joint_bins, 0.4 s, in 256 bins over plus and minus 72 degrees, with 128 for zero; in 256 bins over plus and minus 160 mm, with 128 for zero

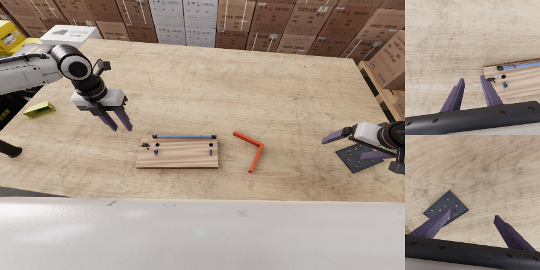R joints 109 90 -136 108 64 -52 -124, 402 -510 72, 29 -13 -95, 46 89 1, 122. L joints 84 57 -99 100 84 -77 -135, 460 300 107, 0 0 -100, 1 -100 0, 44. Torso joints 395. Base. Camera 138 1 588, 52 1 -85, 1 -100 0

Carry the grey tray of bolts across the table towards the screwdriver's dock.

123 113 131 84 174 117 129 242 129 128 128 129 129 127 128 87 124 128 128 128
